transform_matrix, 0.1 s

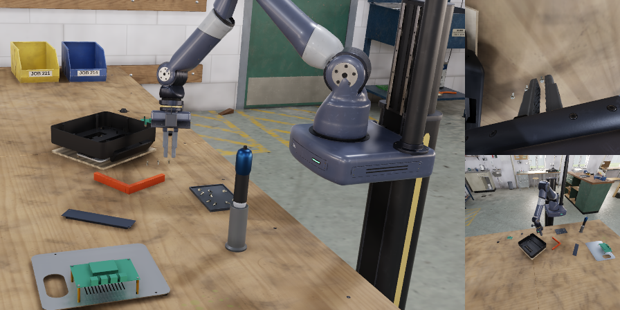R 451 -257 30, 7 25 -97, -96 29 1, 11. Base. Camera 1024 1420 664, -39 -86 -33, -92 39 8
matrix: -0.285 -0.956 0.070 0.451 -0.924 0.293 0.245 -0.257 -0.255 0.005 -0.967 0.030; gripper: 0.011
base: 0.000 0.000 0.000

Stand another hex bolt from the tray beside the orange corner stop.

matrix: -0.413 -0.906 0.095 0.450 -0.858 0.422 0.293 -0.248 -0.306 0.040 -0.951 0.039; gripper: 0.015
